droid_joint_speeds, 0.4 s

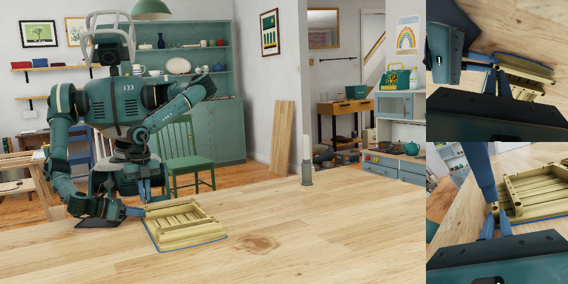R joints 36 1 -37 52 95 -74 87, 467 96 27, -22 92 -32, 97 23 0, 13. L joints 98 25 -120 94 96 -63 84, 465 108 79, 0 0 -100, -31 95 0, 6. Torso joints 377. Base. Camera 1702 215 447, -98 11 -16, 12 99 -8

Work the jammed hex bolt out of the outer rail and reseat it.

[0.00, 0.00, 0.00, 0.00, 0.00, 0.00, 0.00, 1.00, 0.00, 0.00, 0.00, 0.00, 0.00, 0.00, 0.00, 1.00, 0.000, 0.000, 0.000, 0.000]
